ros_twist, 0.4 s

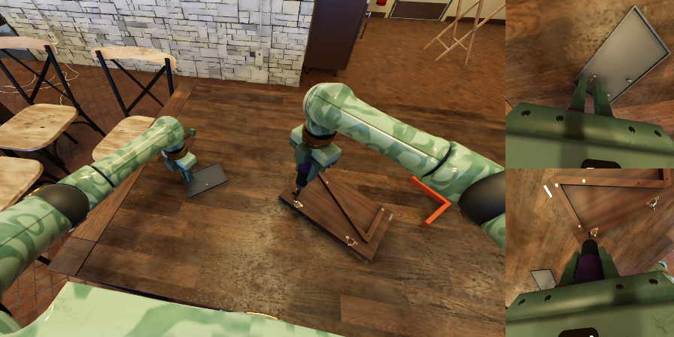R 479 -71 947, -1 0 -100, -71 -70 0, 33. L 516 310 792, 0 0 -100, -43 -90 0, 15. Base. Camera 130 12 1394, 60 10 -79, 16 -99 0

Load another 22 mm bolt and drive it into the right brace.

right_twist: {linear: {x: 0.001, y: -0.001, z: -0.010}, angular: {x: 0.00, y: 0.00, z: 0.00}}
right_gripper: {position: 0.023}
left_twist: {linear: {x: 0.000, y: 0.000, z: 0.000}, angular: {x: 0.00, y: 0.00, z: 0.00}}
left_gripper: {position: 0.015}
cmd_vel: {linear: {x: 0.000, y: 0.000}, angular: {z: 0.000}}
